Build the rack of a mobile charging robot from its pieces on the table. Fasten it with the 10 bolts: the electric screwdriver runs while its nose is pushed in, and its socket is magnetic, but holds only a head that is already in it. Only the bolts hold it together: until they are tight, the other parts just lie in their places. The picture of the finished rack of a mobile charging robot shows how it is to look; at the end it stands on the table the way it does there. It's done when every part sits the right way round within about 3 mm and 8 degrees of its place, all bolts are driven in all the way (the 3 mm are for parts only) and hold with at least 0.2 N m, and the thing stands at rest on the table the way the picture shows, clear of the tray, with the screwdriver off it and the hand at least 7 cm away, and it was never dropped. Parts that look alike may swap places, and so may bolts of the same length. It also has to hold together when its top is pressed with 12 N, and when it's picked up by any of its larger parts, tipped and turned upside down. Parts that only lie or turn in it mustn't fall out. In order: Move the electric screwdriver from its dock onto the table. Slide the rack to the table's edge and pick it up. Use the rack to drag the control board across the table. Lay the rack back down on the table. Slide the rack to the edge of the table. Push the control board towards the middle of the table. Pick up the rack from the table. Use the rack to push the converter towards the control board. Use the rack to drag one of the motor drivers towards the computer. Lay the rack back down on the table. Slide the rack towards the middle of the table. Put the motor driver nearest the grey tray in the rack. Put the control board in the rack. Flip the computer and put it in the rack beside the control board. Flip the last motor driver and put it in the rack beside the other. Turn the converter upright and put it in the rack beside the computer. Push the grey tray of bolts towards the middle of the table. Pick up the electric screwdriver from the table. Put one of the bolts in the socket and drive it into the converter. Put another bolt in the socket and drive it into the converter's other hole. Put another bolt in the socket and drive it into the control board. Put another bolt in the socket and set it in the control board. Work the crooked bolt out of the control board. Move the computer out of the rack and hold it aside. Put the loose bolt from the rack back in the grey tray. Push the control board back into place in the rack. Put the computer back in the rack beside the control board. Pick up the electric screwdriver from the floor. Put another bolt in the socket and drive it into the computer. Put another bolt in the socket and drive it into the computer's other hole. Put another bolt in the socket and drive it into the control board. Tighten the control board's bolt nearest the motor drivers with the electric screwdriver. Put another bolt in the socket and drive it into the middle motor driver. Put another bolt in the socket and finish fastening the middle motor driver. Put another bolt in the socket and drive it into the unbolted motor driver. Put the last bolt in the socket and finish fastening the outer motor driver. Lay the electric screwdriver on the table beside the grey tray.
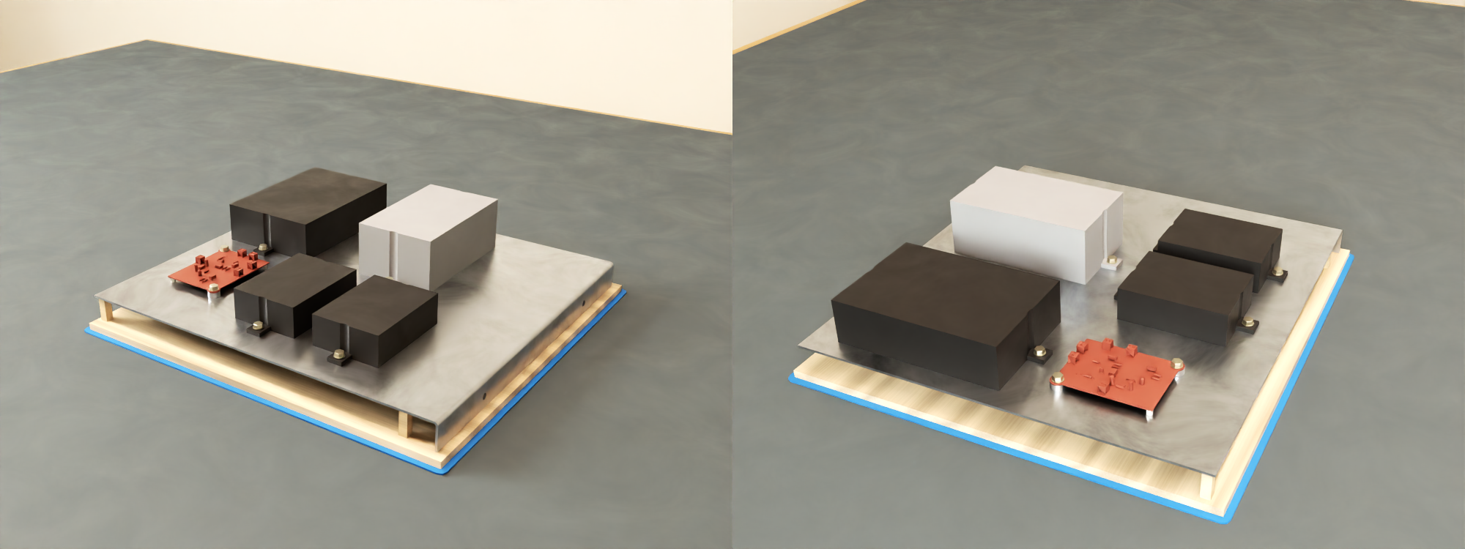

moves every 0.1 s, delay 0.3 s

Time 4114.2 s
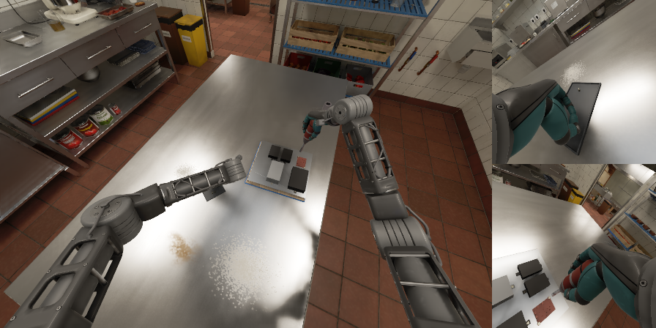C558 R566627368499600496480504598027t516524624i524565625m507567625r490544556e595610266 L464674332499600500598501480000t518461606i519448608m507456569r490459561e419604275 E500558

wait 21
L495500500500502502500
L484499500498506505500
L471498500497509507500
L462498499496512510500e475488498
L461498497496514511500
L469498496495515512500
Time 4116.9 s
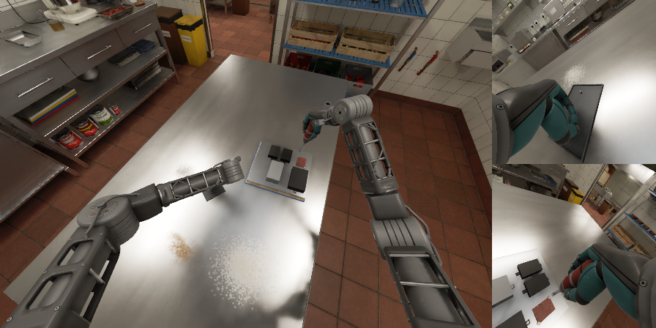C558 R566627368499600496480504598027t516524624i524565625m507567625r490544556e595610266 L460674331494600499597505475000t518461606i519448608m507456569r490459561e417603275 E500558

L481498494496516509500
L493500493497517504500
L501500491498517498500
L508501490498517495500
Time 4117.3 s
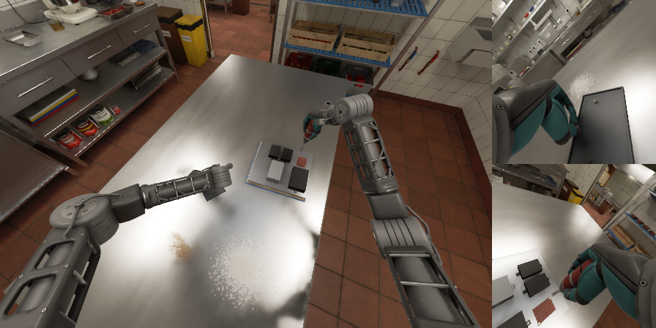C558 R566627368499600496480504598027t516524624i524565625m507567625r490544556e595610266 L445672330478597495588517455000t518461606i519448608m507456569r490459561e408598273 E500558

L514501490499518493500e484492494
L520501489499518492500
L522501488498518492500
Rt503531489 L522502487498518493500
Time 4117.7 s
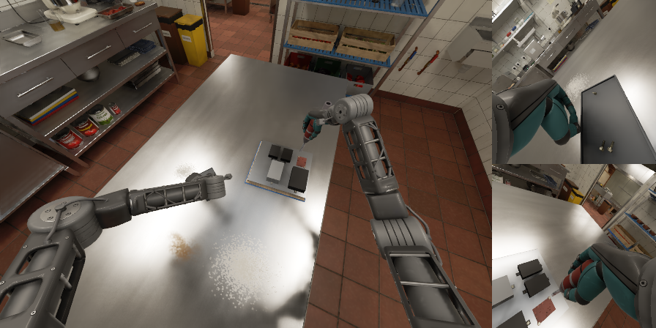C558 R566627368499600496480504598027t516524624i524565625m507567625r490544556e595610266 L446673326480598498574514435000t518461606i519448608m507456569r490459561e400596271 E500558

L519502487498518493500
L515501488499518493500
L512500489499519495500
L509500491499519498500e488492494
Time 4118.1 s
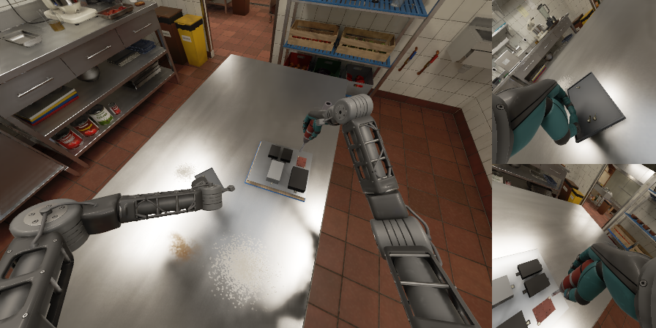C558 R566627368499600496480504598027t516524624i524565625m507567625r490544556e595610266 L455673321490599500556506417000t518461606i519448608m507456569r490459561e395594269 E500558

L507500492500519500500
L505500492500519500500
L504501490500520500500
L502500491500520500500e487491492
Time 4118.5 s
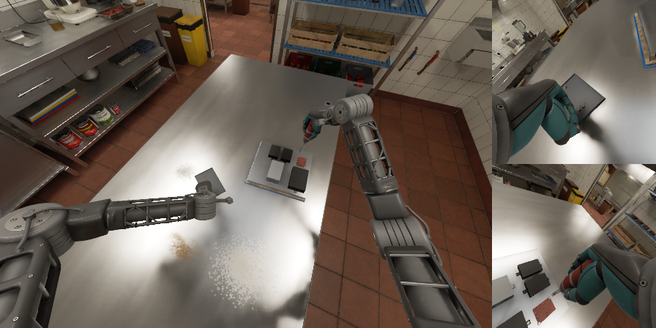C558 R566627368499600496480504598027t516524624i524565625m507566625r490544556e595610266 L460674317495600500532502405000t518461606i519448608m507456569r490459561e390592265 E500558

L501500491500520501500
L500499492500519501500i501502498
L499500491500519501500
L499500491500519500500t500499500
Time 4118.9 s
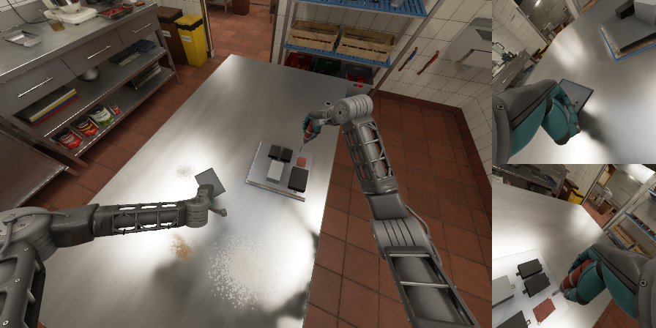C558 R566627368499600496480504598027t516524624i524565625m507566625r490544556e595610266 L462674313495600502504502400000t518461606i519448608m507456569r490459561e385589262 E500558

L498500491500520500500e488489491
L499499491500520500500
L499499491500519500500t500498499i500502499
L499500490500519501500
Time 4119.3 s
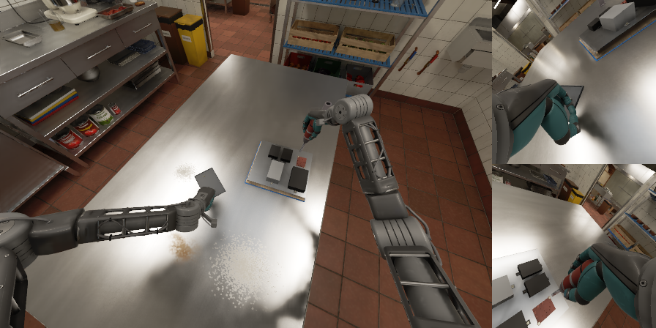C558 R566627368499600496480504598027t516524624i524565625m507566625r490544556e595610266 L461674309494600504477502403000t518461606i520448607m507456569r490459561e380586259 E500558

L499500491500520501500i500501500
L500500490500520500500i500501500
R498497499499500501500 L499500491500519500500e495487496
R493495494496499504500 L499500490500519500500
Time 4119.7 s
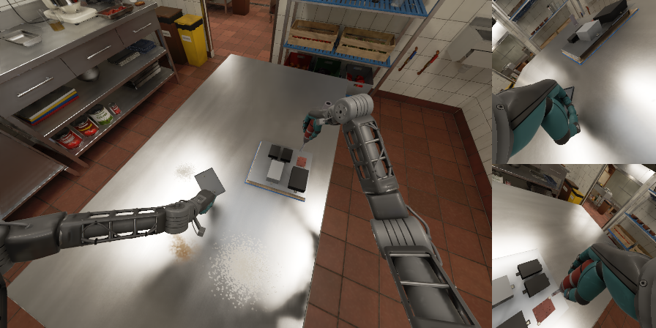C558 R568627367499600496481504598027t516524624i524565625m507566625r490544556e596611265 L462674305494600506450502414000t518461606i520449607m507456569r490459561e377583256 E500558

R485494489493498508500 L499500491501519500500t500498499
R477496483490497511500 L499501491501520500500e497492497
R470498479488497513500 L499500491500520501500e497493498
R467501476488497514500 L499500491500519501500e499492500
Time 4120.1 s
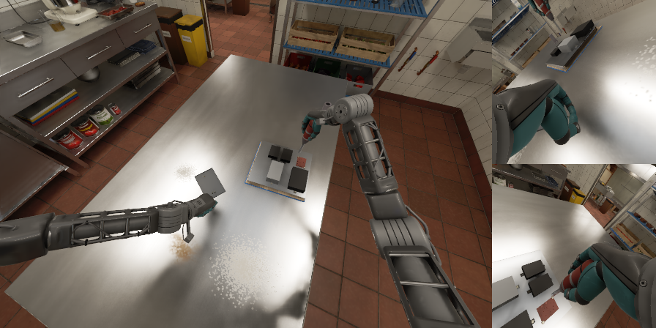C558 R564627366495600492479507598027t516524624i524565625m507567625r490544556e595610266 L461674301496600508428502430000t518460606i520450607m507456569r490459561e374578253 E500558

R466504476488497514500 L500500491500519501500e502489504
R465505475488496514500 L500499490500520500500e505482509
R468510477489497513500e489515496 L500501491500518500500
R474508482491497510500 L499500494501514500500e511479513
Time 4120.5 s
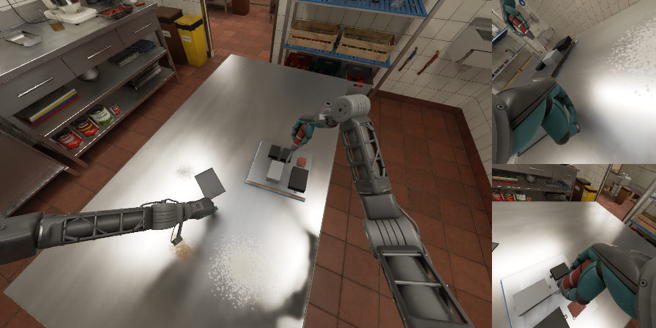C558 R551626357478595476473518595027t516524624i524565625m507567625r490544556e591612266 L460674297497600509412502453000t517460606i520449607m507456569r490459561e373574252 E500558

R481504487493498508500 L500498495501511500500
R484507489494498507500 L499502495500510501500e512484512
R483506488495499506500 L499499496500510501500
R481508486494498507500 L499501495500510500500
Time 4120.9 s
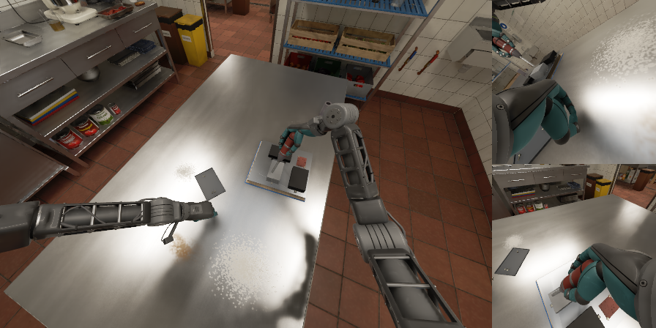C558 R538629348465585462465526590027t516524624i524565625m507567625r490544556e587617265 L460674294500599511403503474000t517460606i520449607m507456569r490459561e376566257 E500558

R480510486493498507500 L500500495500510500500
R481513486493498507500 L500500494500511500500
R477516483493498509500 L501499493500514500500e487524484
R471522480491498511500e486514486 L500500491501517499500e487527482
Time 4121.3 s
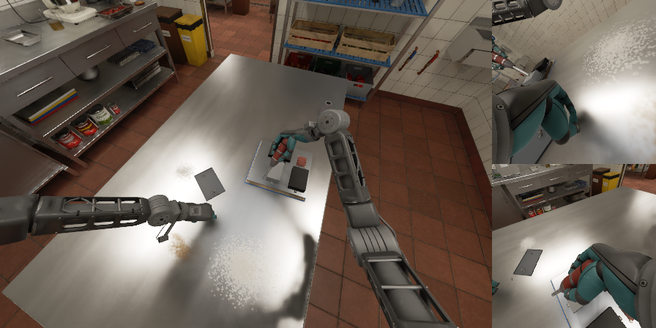C558 R532632341457578454461529587027t516524624i524565625m507567625r490544556e585621262 L461674292501599511401502489000t517460606i520449607m507456569r490459561e379562260 E500558

R466526476490497512500e490509484 L499500489501519499500
R463525476490497512500e492504485 L498499490501519500500e497512494
R464527476489497512500e495510487 L500502492501520500500
R463522475489497512500e495511490 L500501491501520500500
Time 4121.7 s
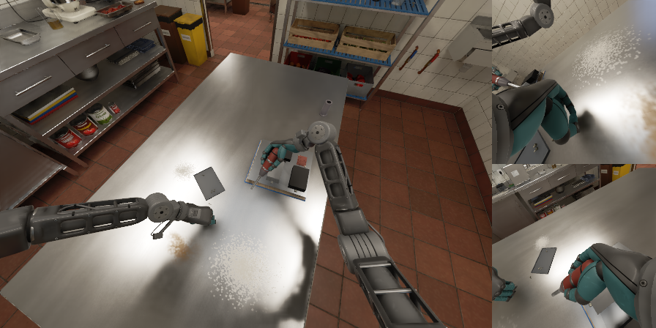C560 R522638328450566444453534581027t516524624i524565625m507567625r490544556e583627254 L463673282504599512400503508000t517460606i520449607m507456569r490459561e376572245 E500558

R462519474489497512500e496508491 L499499490500519500500
R460518474489497512500e496507492 L499500490500519500500
R464520475491498511500e499505493 L500500492501519500500
R469524477494499508500e499505493 L500501492501519500500
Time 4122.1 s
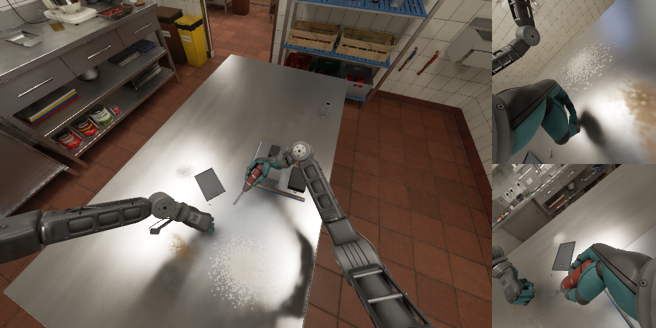C558 R504649323443547433444537574027t516524624i524565625m507567625r490544556e577631254 L460674285507599511407502536000t517460606i520449607m507456569r490459561e372577251 E500558

R476525480497499504500 L500503493500516500500
R480522483 L499505494500511500500
R484517486499500501500 L499507497500506500500
R488514488 L500509498
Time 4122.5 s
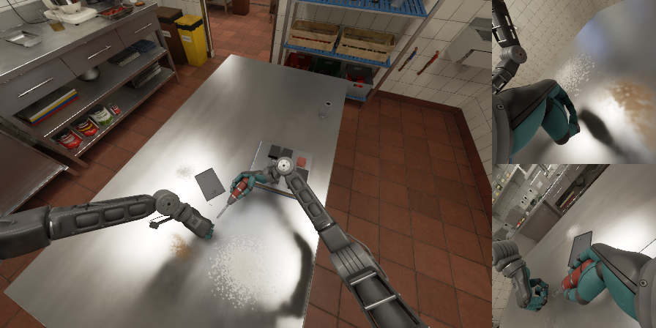C558 R489657312440531427437537568027t515524624i524565625m507567625r490544556e575633251 L460674281510599510420502560000t517460606i520449607m507456569r490459561e374578254 E500558

R492509492 L501508499
hold
R499500500
hold
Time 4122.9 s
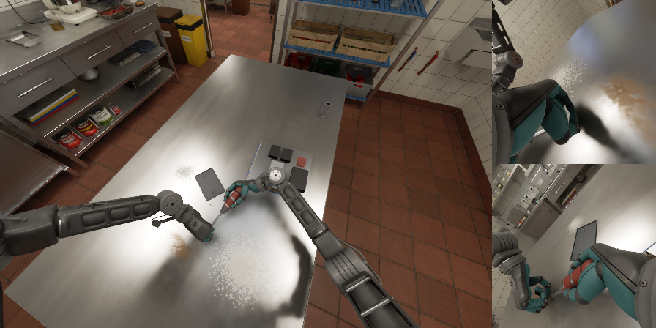C558 R483664306439529426436537567027t515524624i524565625m507567625r490544556e572636247 L460677279511599509425502566000t517460606i520449607m507456569r490459561e376580255 E500558

hold
L500500500
hold
hold
Rt504531489
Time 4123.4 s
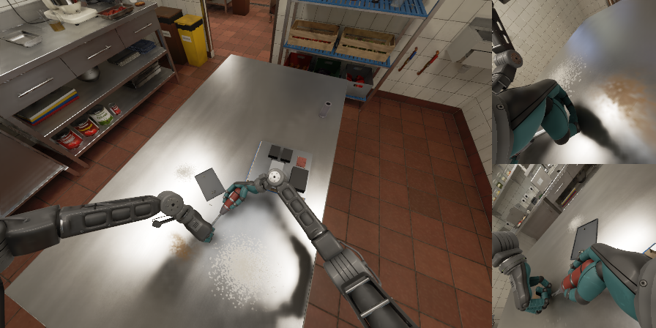C558 R483665306439529426436537567027t516524624i524565625m507567625r490544556e572637247 L460678279511599509425502566000t517460606i520449607m507456569r490459561e376580255 E500558

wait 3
R501499502
R507495508 Lt500500499i499499500m500500501r500500501
R513489515 L500499500t500503500i499495501m499501503r500501503
R520480524 L500490501t500505501i499492501m499501504r500501504
R524473529 L500479500t500504501r500501504
R526469531 L496467496m500500502e488483488
R525470529 L491460490t500501500m500499502
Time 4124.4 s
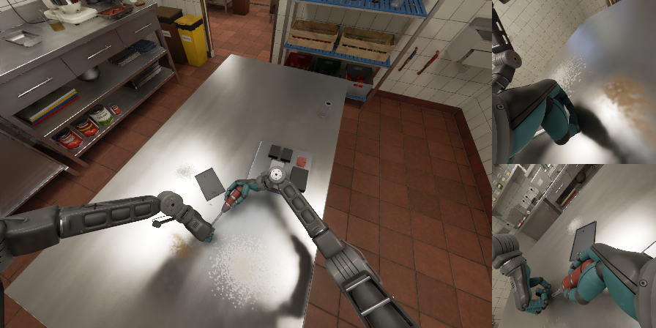C558 R485663309439529426436537567027t516524624i524565625m507567625r490544556e573635248 L460678279511599509425502566000t517461606i519448607m507456570r490459562e376580255 E500558

R520476523i497486495 L487456486
R513484516 L486458485
R507492508 L488467487
Ri498486496 L492477491e491491483
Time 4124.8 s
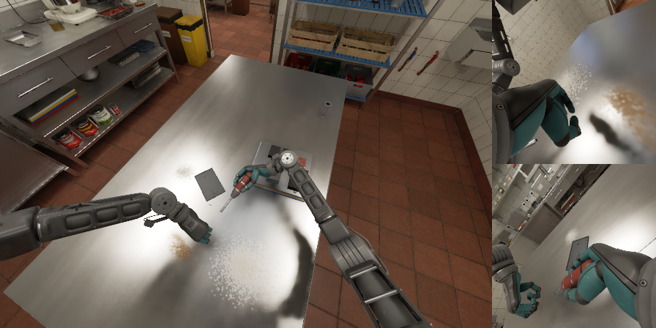C558 R495652321439529426436537567027t516524624i524565625m507567625r490544556e575629256 L458666277511599510425502566001t517465607i518441608m506457574r490460566e371574250 E500558

R501499500e503499500 L497488496
L499496499e499497499
hold
hold
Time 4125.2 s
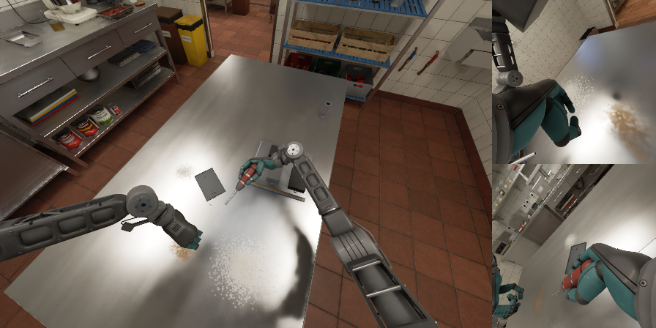C558 R499648325439529426436537567027t516524624i523565625m507567625r490544556e576626260 L453652272511599510425502566001t517465607i518441608m506456574r490460566e365570240 E500558

hold
hold
hold
hold
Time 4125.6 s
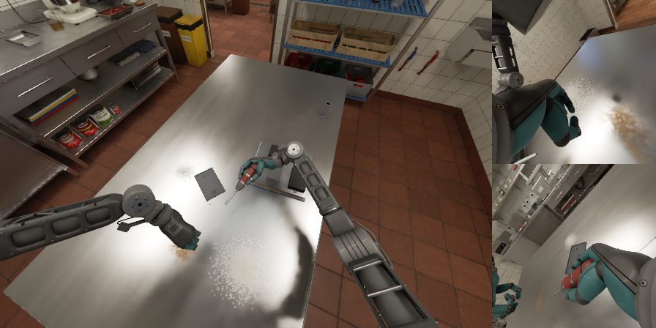C558 R499647325439529426436537567027t516524624i524566625m507567625r490544556e576626260 L453650272511599509425502566001t517465607i518441608m506456574r490460566e365569239 E500558

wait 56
Rt503531489
hold
hold
hold
hold
Rm499485494
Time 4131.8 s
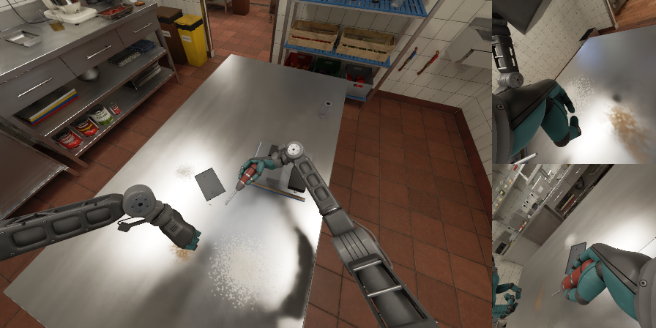C558 R499647325439529426436537567027t515524624i524565625m507567625r490544556e576626260 L453650272511599509425502566001t517465607i518441608m506456574r490460566e365569239 E500558

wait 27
Ri498486495
hold
hold
hold
hold
hold
hold
hold
hold
hold
hold
hold
L501500501500501500500
L502502503500505501500
L503504506499509502500
R500499501 L506507508498513503500
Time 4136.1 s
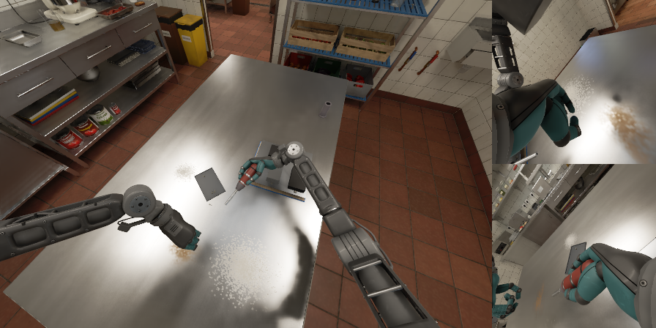C558 R499647325439529426436537567027t515524624i524565625m506567625r490544556e576626260 L453650272511599509425502566001t517465607i518441608m506456574r490460566e365569239 E500558

L507509510498516503500
L507509510498518503500
L506509510498518503500
L506510509498518504500e525500530
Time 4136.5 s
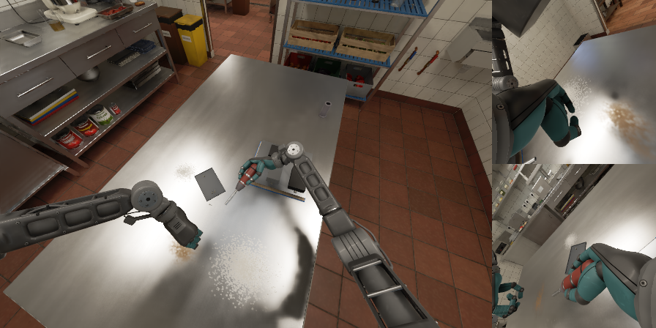C558 R499647325439529426436537567027t515524624i524565625m506567625r490544556e576626260 L454652274509599507433501574001t517465607i518441608m506456574r490460566e368569246 E500558

L505510508498518504500
L505510507498518504500
L504513507498517503500
L503519507499513502500
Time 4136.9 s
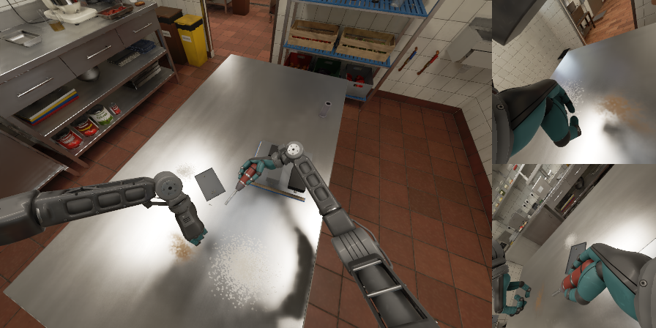C558 R499647325439529426436537567027t515524624i524565625m506567625r490544556e576626260 L457656277506600502454501589001t517465607i518441608m506456574r490460566e378570259 E500558

L502524507500507502500e517509513
L500524503500503501500
L499520501
L498511500
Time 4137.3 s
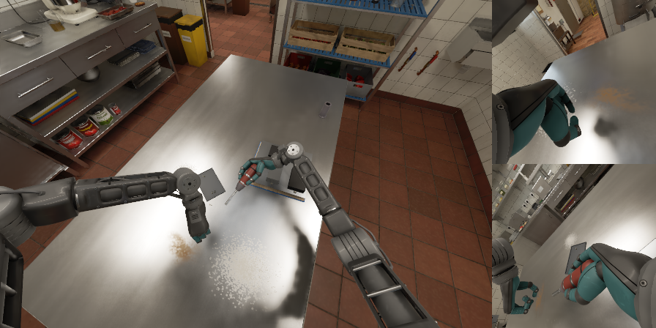C558 R499648325439529426436537567027t515524624i524565625m506567625r490544556e576626260 L458662280502600498475502597001t517465607i518441608m506456574r490460566e387573268 E500558

L499504501
hold
L500500500
hold
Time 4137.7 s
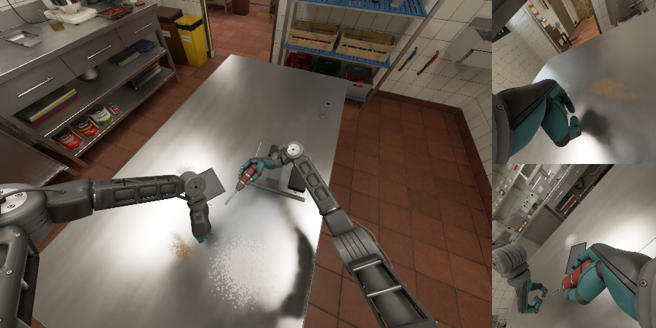C558 R499647325439529426436537567027t515524624i524565625m506567625r490544556e576626260 L458670281501600498478502597001t517465607i518441608m506456574r490460566e390576270 E500558

hold
hold
hold
hold
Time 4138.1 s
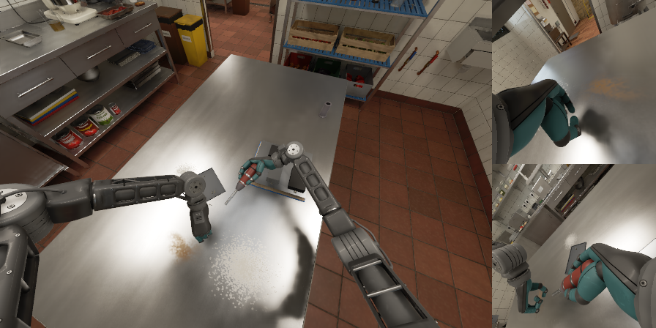C558 R499647325439529426436537567027t515524624i524565625m506567625r490544556e576626260 L458670281501600498478502597001t517465607i518441608m506456574r490460566e390576270 E500558

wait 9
L496503499500498500500
L490509496500494500500
L484514494500490500500
L482515493500489500500
L486514495500491500500e489503491
Re500500500 L493514498
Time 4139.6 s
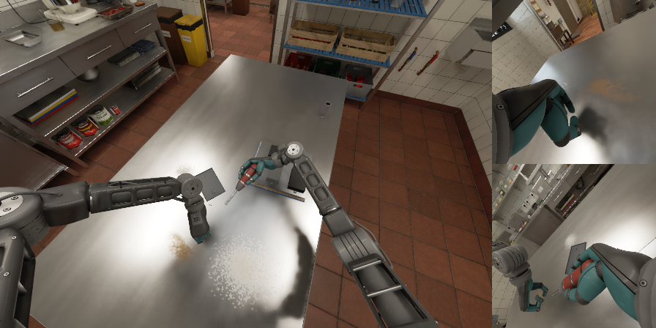C558 R499647325439529426436537567027t515524624i524565625m506567625r490544556e576626260 L455672280501600498473502596001t517465607i518441608m506456574r490460566e389577268 E500558

L499511500
hold
hold
hold
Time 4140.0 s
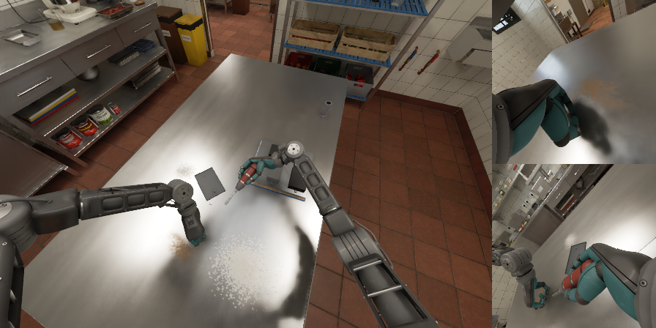C558 R501647324439529427437537568027t515524624i524565625m506567625r490544556e578627259 L452678278501600498464502593001t517465607i518441608m506456574r490460566e386578265 E500558

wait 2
Li499499500
hold
Lt500495500i500505500
L500500500t500496500i500504500
L500499500i500505500
Lt500498500i500505500
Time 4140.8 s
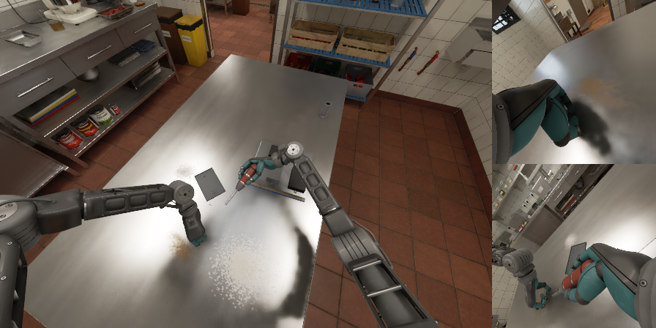C558 R499647325439529426436537567027t515524624i524565625m506567625r490544556e576626260 L451679278501600498463502593001t517465606i518441608m506456574r490460566e385579265 E500558

Lt500498500
Lt500497500i500504500
Lt500500499i500501499
Lt501498498i501504498m500500499r500499499
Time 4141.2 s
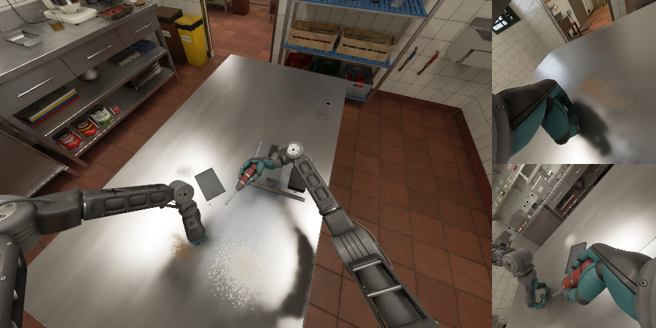C558 R499647325439529426436537567027t515524624i524565625m506567625r490544556e576626260 L451678278501600498463502593000t517461606i519446608m506456574r490460566e385579265 E500558

Lt501495497i501506497m500500497r500500497
Lt501494497i501507496
Lt501494497m500500497r500500497
Lm500500497r500500497
Lm500500497r500500497
Lm500500497r500500497
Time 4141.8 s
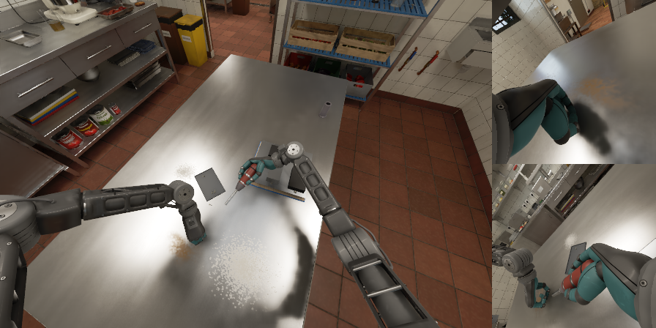C558 R499647325439529426436537567027t515524624i524565625m506567625r490544556e576626260 L451678278501600498463502593000t518460606i519449608m506456572r490460564e385579265 E500558

Lm500500497r500500497
Lm500500497r500499497
Li501505497m500500497
L500497501t501496498i501504498m500500497r500499498
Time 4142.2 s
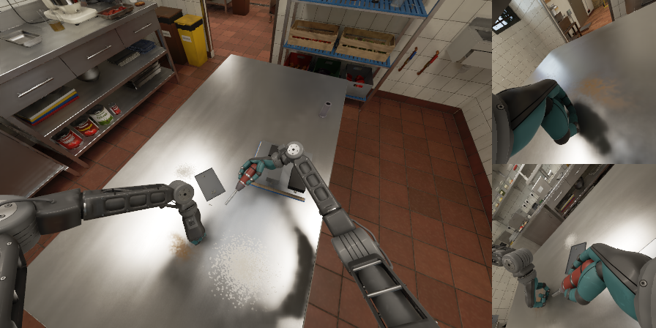C558 R499647325439529426436537567027t515524624i524565625m506567625r490544556e576626260 L451678278501600498463502593000t518460606i519449608m506456568r490460560e385579265 E500558

L500494501m500499498r500499499
L500491501t500497499i500503498r499498500
Rt504531489 L500490500m500500501r500499501
L500492500i500502499m500500502r500500502
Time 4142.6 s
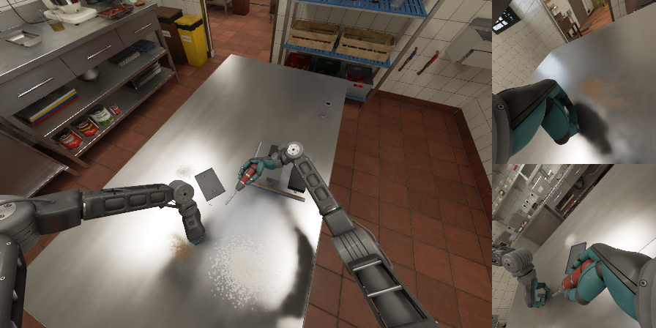C558 R499647325439529426436537567027t515524624i524565625m506567625r490544556e576626260 L451678278501600498463502593000t518460606i519449608m506456564r490459557e385578265 E500558

Lt500498499m500501503r500501502
Lr500501502
Lm500500502
Lm500500502r500500501
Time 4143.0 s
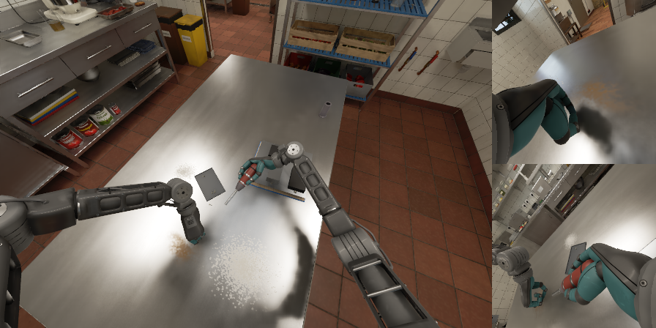C558 R499647325439529426436537567027t515524624i524565625m506567625r490544556e576626260 L451674278501600498463502593000t517460606i519448608m506456565r490458558e384577264 E500558

Lr500500501
hold
Lm500500501
Lr500500501
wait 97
Ri498485495
hold
hold
hold
hold
hold
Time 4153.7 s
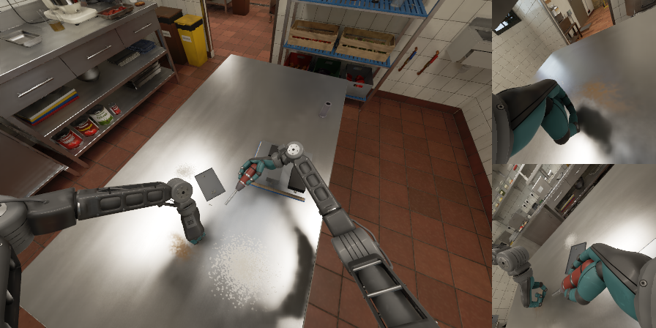C558 R499647325439529426436537567027t515524624i524565625m506567625r490544556e576626260 L451674278501600498463502593000t517460606i519448608m506456568r490459561e384577264 E500558

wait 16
Ri497485495
hold
hold
hold
hold
hold
hold
hold
hold
hold
hold
L500497501500499500500i500502499m500500501
L500490503500498500500t500501499i500498499m500500502r500501502
L501486505500494500500t500504500i499494500m500501503r500501504
L501489506500488500500t500505501i499493500m500501504r500501504
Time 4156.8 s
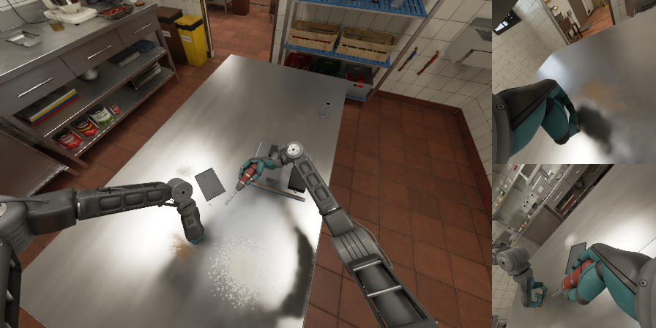C558 R499647325439529426436537567027t515524624i523565625m506566625r490544556e576626260 L451674278501600498463502593000t517460606i519448608m506456568r490459561e384577264 E500558

L501495507500483500500t500504501m500500502
L501498507500481500500m500500502
L501499509500480500500m500499502r500500501
L502500509500480500500
